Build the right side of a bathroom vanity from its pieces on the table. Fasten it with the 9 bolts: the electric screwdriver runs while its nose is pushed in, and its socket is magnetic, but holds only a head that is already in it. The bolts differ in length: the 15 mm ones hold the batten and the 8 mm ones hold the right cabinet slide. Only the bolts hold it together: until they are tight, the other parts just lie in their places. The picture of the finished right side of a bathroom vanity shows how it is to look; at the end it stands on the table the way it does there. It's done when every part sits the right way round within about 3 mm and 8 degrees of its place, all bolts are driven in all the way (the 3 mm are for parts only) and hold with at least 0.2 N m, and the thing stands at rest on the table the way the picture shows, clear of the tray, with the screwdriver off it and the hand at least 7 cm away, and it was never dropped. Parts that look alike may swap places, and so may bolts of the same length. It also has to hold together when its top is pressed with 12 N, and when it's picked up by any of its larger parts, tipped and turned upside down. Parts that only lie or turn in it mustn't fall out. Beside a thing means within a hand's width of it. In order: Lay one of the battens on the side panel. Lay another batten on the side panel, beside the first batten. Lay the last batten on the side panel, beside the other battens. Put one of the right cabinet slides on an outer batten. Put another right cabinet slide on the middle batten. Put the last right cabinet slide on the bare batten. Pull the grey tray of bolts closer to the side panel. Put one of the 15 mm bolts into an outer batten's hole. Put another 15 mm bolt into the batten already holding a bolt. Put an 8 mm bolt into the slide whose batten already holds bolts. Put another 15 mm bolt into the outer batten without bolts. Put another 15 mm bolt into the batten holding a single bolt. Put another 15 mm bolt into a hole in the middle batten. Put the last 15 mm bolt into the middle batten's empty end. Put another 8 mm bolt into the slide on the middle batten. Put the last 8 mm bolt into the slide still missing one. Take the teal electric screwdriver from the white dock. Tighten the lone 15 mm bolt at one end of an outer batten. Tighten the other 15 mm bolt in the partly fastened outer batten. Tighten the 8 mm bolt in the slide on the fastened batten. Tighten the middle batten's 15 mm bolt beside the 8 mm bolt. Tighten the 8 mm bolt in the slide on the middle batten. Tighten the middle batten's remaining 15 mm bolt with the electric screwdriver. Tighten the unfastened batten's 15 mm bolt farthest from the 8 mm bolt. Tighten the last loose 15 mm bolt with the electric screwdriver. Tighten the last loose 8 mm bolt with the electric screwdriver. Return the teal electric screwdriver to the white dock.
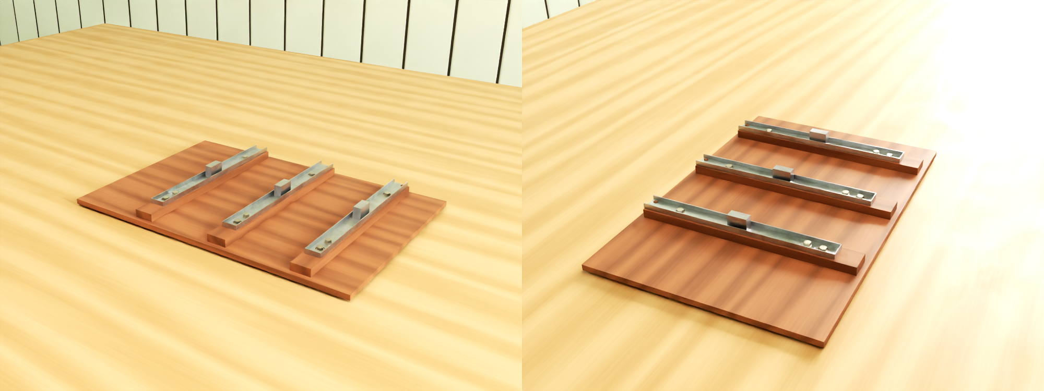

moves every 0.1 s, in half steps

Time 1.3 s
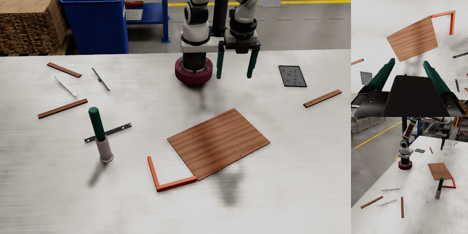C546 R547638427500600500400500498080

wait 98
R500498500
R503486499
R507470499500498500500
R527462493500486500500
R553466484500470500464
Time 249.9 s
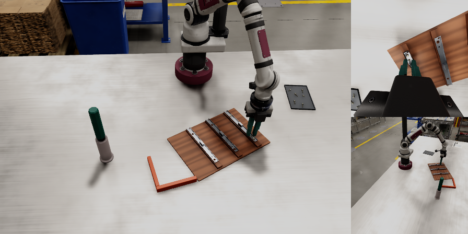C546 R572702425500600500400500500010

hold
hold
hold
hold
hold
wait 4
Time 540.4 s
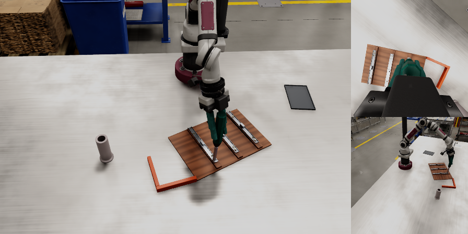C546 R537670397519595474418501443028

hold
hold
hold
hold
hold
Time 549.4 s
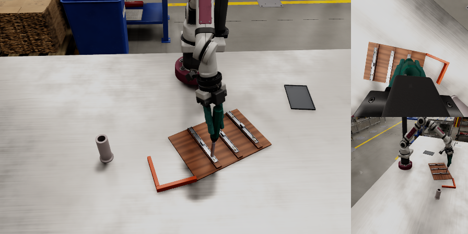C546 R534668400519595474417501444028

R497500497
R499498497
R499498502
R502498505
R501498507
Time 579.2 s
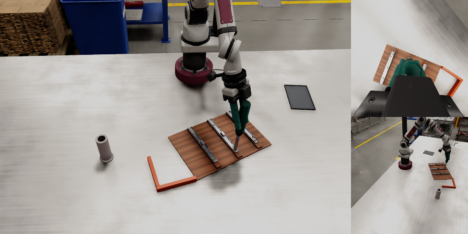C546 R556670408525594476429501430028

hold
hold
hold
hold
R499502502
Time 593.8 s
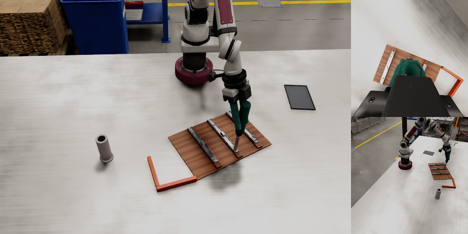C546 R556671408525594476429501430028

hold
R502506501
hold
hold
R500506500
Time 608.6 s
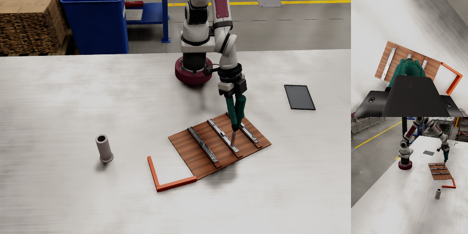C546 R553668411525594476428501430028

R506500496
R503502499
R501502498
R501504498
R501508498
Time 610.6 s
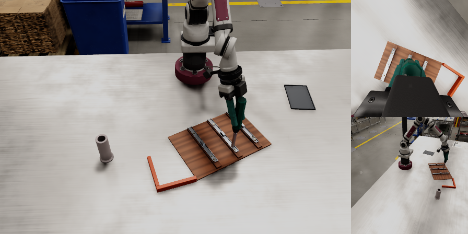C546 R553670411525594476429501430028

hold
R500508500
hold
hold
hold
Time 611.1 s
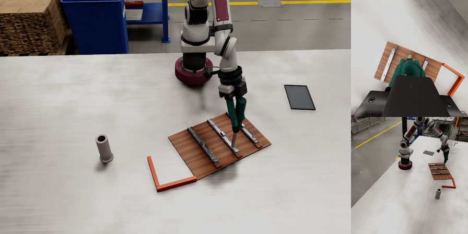C546 R553670411525594476429501430028

R500508500
hold
R501508498
hold
hold
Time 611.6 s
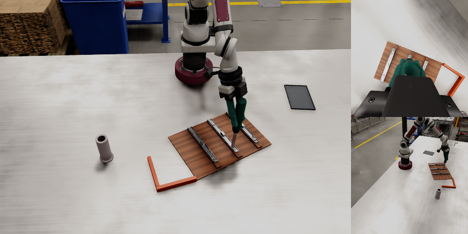C546 R553671411525594476429501430028

hold
hold
R500508500
hold
hold
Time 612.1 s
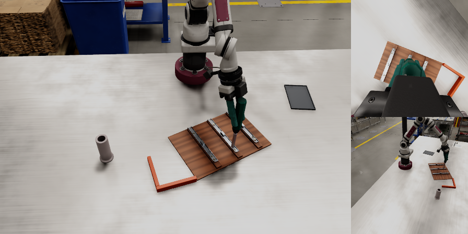C546 R553671411525594476429501430028

hold
hold
hold
hold
hold
hold
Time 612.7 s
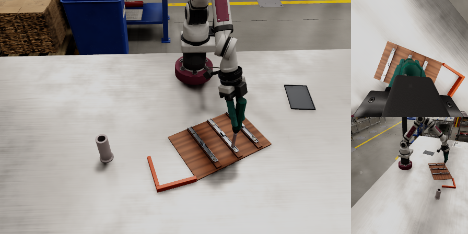C546 R553671411525594476429501430028

hold
hold
hold
hold
hold
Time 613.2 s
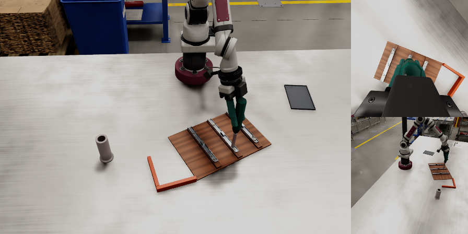C546 R553671411525594476429501430028

hold
hold
hold
hold
hold
hold
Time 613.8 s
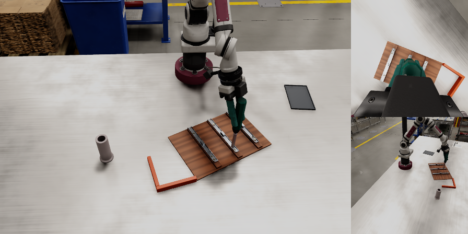C546 R553671411525594476429501430028

hold
hold
hold
hold
hold
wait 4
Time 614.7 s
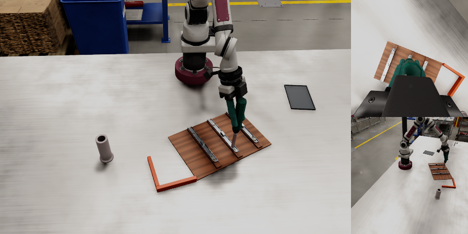C546 R553671411525594476429501430028

hold
hold
hold
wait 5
R500506500
R498504504496502498500
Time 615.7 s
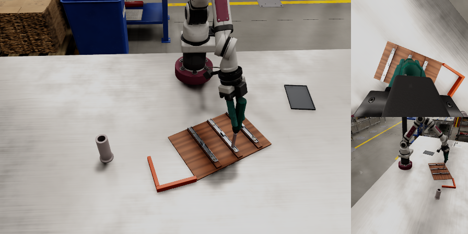C546 R553671411525594476429501430028

R495502506493500497500
R494500508493500497500
R492500512493500497500
R493500515489500495500
R493502516489500495500
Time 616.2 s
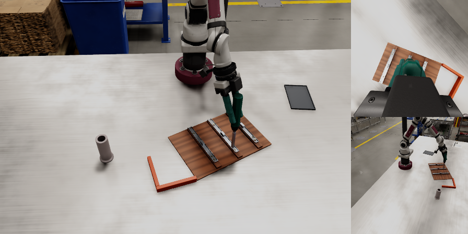C546 R552670414530589466428498430027

R493504516491500496500
R493504516491500496500
R490504517493498497500
R490504517494498495500
R490506517492500494500
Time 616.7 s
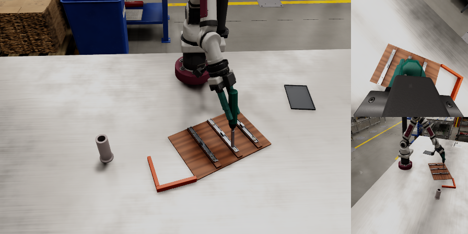C546 R550670418536583457428495431027

R492506518491502496500
R491506520491500496500
R491508520491498496500
R492508518491500496500
R491508516493500497500
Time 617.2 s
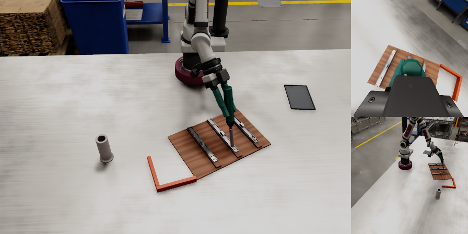C546 R548671421540575447427491432028

R491508516493500497500
R491508511493500497500
R494506508
R496504505499500502500
R498498504
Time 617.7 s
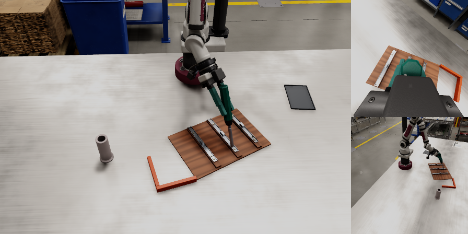C546 R547672423544569443427490432028

R500490500505500504500
R502478496506500507500
R503474497506500505500
R498478505511502505500
R491480516515502507500
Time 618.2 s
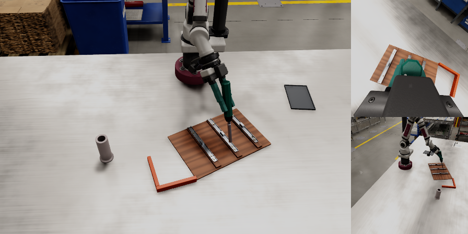C546 R547667424539576448427492432028

R485480528520504509500
R481484533524504511500
R477488536527506512500
R477496536528506515500
R478506534527506514500
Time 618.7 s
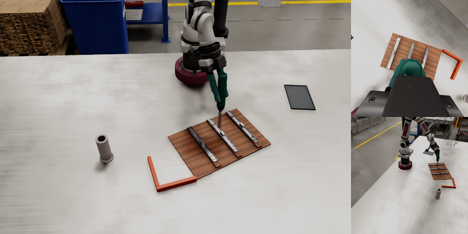C546 R541664433528589465425498434028

R484510530523506512500
R489510524517504510500
R493506515511502505500
hold
R498500504502500501500
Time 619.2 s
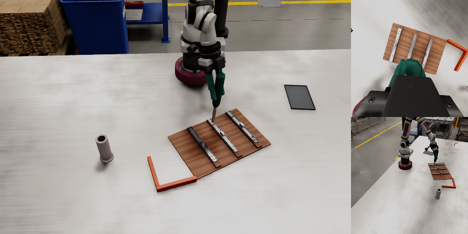C546 R539666437522594474423501436028

hold
hold
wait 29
R502500501
R501502503495500496500
R500504504494500495500
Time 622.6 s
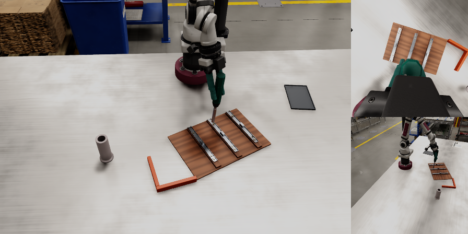C546 R540667437523594474423501436028

hold
hold
hold
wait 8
R500502500
R500506500
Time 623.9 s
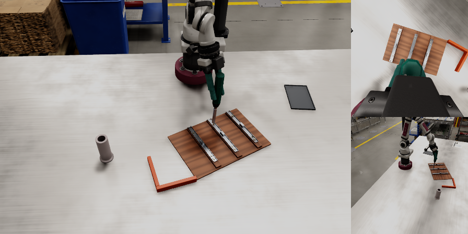C546 R539667438524593472423501436028

R500508500
R499506502
R499508502
R499510502
R501510503500500500500
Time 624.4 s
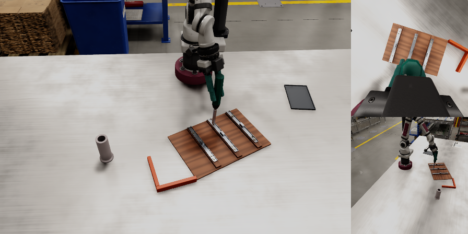C546 R539669438524593472423501436028

R499510502
hold
R500508500
hold
R500508500
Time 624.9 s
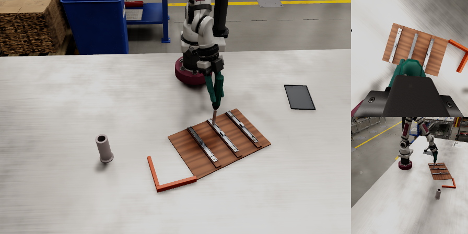C546 R540669438525593471423501436028

hold
hold
hold
hold
hold
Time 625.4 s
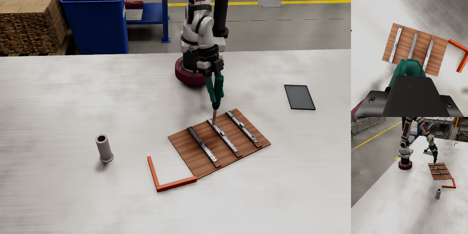C546 R539669438525593472423501436028

R500508500
hold
R499508502
hold
R499508502
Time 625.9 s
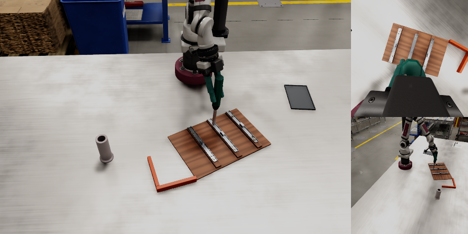C546 R539670438525592471423501436028

hold
R500508500
hold
R499508502
hold
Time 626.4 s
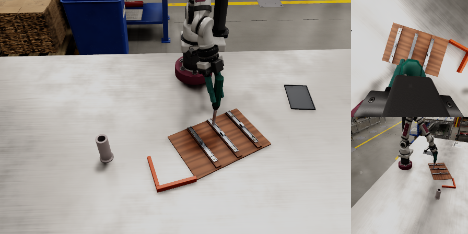C546 R540670438525592471423501436028

R499508502
hold
R500508500
hold
R500508500
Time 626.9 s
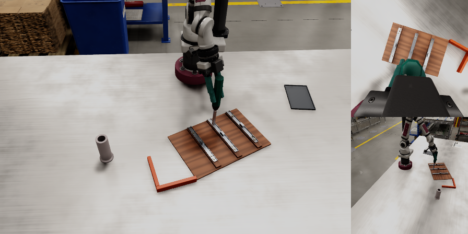C546 R540670438525593471423501436028

hold
R499510502
hold
hold
hold
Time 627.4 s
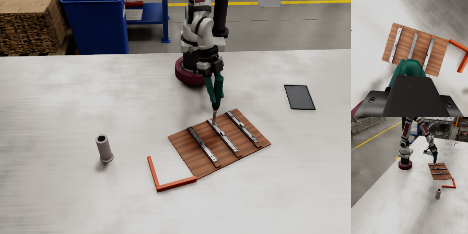C546 R539670438525592471423501436028

hold
hold
R502508501
R502508501
hold
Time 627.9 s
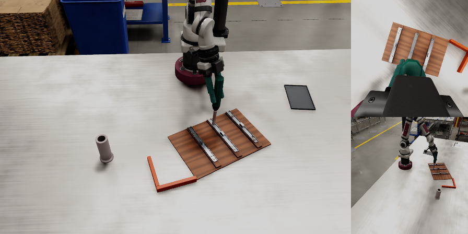C546 R540671438525593471423501436027

R500510500
hold
hold
hold
hold
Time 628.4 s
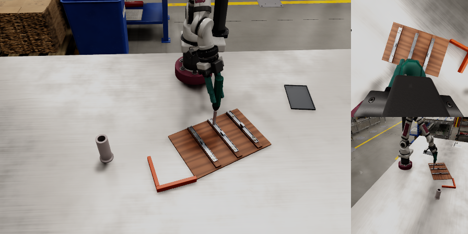C546 R540671438525592472423502436028

hold
R498510499
hold
hold
hold
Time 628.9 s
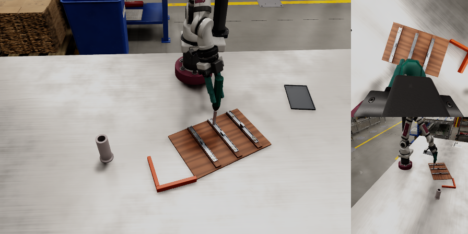C546 R540671438526592472423502436028

hold
hold
hold
hold
hold
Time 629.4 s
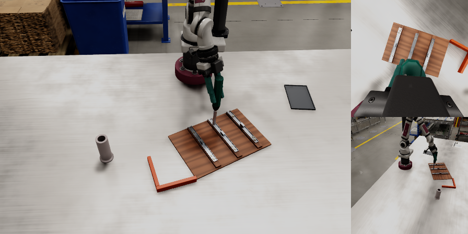C546 R540671438526592471423502436028

hold
hold
hold
hold
hold
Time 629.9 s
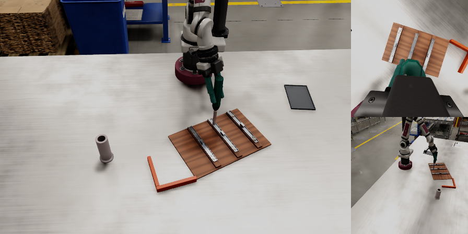C546 R540671438526592471423502436028

hold
hold
hold
hold
hold
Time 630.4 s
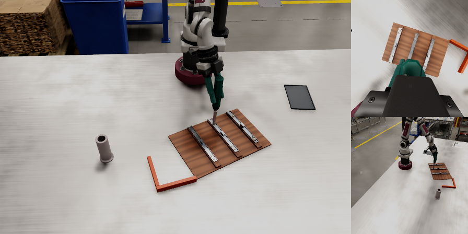C546 R540671438526592471423502436028

hold
hold
hold
hold
hold
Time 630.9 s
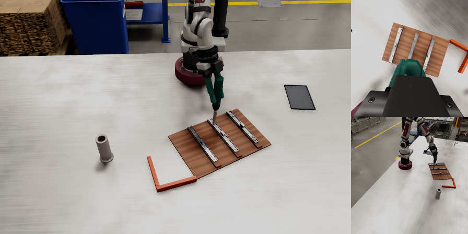C546 R540671438526592471423502436028

hold
hold
hold
hold
hold
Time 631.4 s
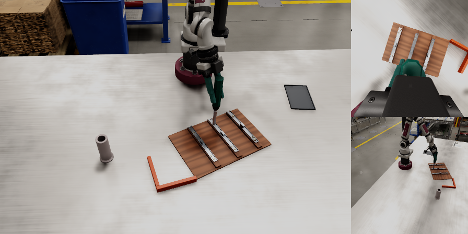C546 R540671438526592472423502436028

hold
hold
hold
hold
hold
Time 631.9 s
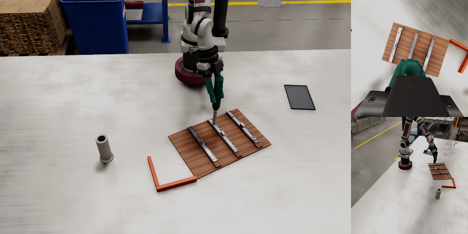C546 R540671438526592472423502436028

hold
hold
hold
R500508500501500503500
R501504498505500504500
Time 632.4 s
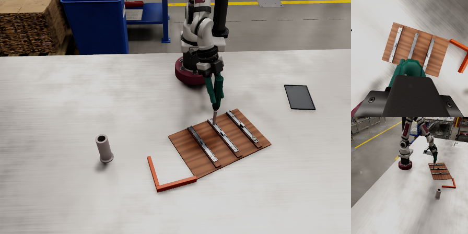C546 R540671438526592472423502436028

R503504493506500505500
R505502489508500506500
R508502488508500506500
R508502488508500506500
R508504488506500505500
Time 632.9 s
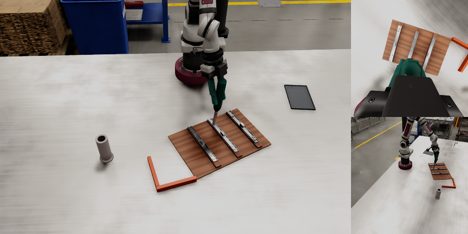C546 R541670435520596480422503437027

R508504486506500505500
R508504486507498503500
R508504486507498503500
R508504486505500504500
R508504488505500504500
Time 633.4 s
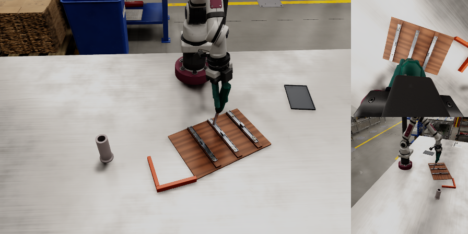C546 R542671432515598490423505437028

R506504492502500501500
R505502494500500500500
R504498495
R502492496
R500484500495500496500
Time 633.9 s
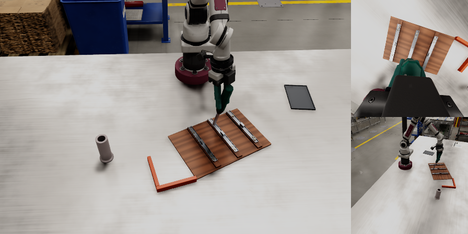C546 R543670431513599492422506437028

R498478505495500496500
R506478511493496497500
R519482522491492496500
R535484535490486493500
R546484549487478490500
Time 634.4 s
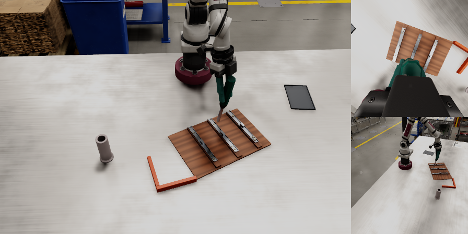C546 R547666436518597486426504433028

R550492555485476489500
R548502554486476487500
R541508545490478489500
R531508534492484492500
R518504519495490496500
